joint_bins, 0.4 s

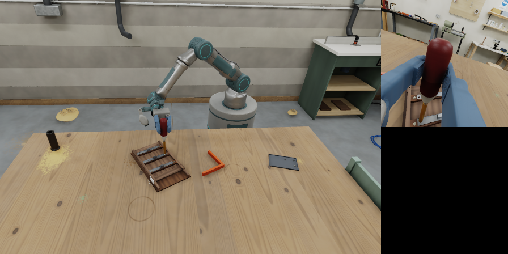R joints 66 45 92 100 71 42, 524 -530 955, 99 7 -13, 7 -100 -1, 32. Torso joints 55. Base. Camera 1516 -536 1654, -82 12 -56, 13 99 3

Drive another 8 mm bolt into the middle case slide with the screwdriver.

128 129 128 128 128 127 66 128 128 128 128
